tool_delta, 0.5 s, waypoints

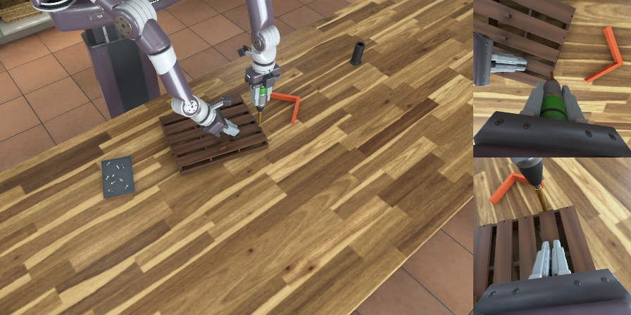R -1 961 904, 63 74 24, 35 0 -94, 8. L 85 853 943, 0 100 1, 86 0 52, 33. Base. Camera 1022, 1 77 63, 100 -1 0

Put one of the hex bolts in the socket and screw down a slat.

R501501501500499500501 L500500500500501501468 B500500500
